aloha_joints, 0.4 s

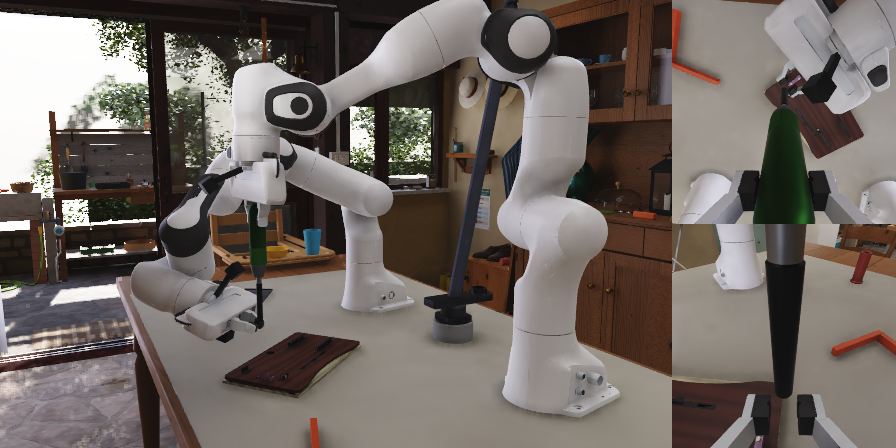R joints -7 65 47 84 30 73 57, 545 90 139, -68 68 -26, 71 71 1, 18. L joints 14 -2 15 119 0 62 32, 536 99 349, 2 0 -100, 6 -100 0, 33. Camera 863 1145 487, -42 -90 -14, -90 43 -1
[0.247, -0.040, 0.254, 2.073, -0.001, 1.090, 0.564, 0.41, -0.122, 1.126, 0.814, 1.469, 0.518, 1.283, 0.997, 0.22]

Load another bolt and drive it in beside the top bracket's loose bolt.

[0.247, -0.041, 0.254, 2.071, -0.001, 1.092, 0.564, 0.00, -0.124, 1.127, 0.813, 1.466, 0.516, 1.288, 0.997, 0.22]
